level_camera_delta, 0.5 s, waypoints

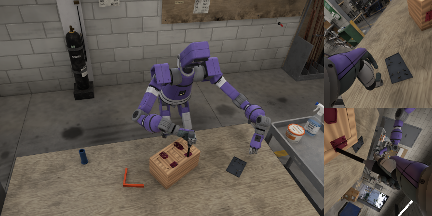R 232 1090 949, 51 33 -79, 82 7 56, 0, tips 65 96 78, 21 30 72, 6 27 61, -12 24 59. L 629 1254 1065, 1 100 0, 42 0 91, 7, tips 17 -31 107, 18 -62 108, 7 -43 74, -10 -40 66. Base. Camera 1386, 2 64 77, 100 -3 0

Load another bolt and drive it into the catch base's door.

R501487500500499500500t500499502i500500495m499503499r501502496 L500500499500500500501t499501501i500500500m500500499r500500500 B500500500
